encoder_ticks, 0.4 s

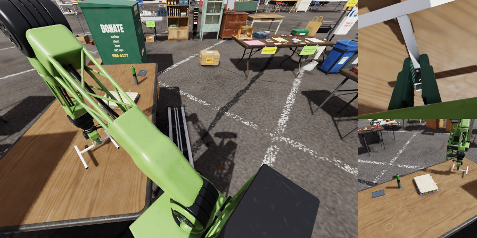R joints -13 44 118 0 17 103, 739 154 45, 0 0 -100, -100 -1 0, 11. Torso joints 626. Base. Camera -2 138 790, 51 -49 -71, -70 -72 0
1903,2549,3396,2045,2245,3219,11,626,0,0,2048

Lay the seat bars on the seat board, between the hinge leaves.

1960,2564,3302,2047,2326,2901,0,626,0,0,2048
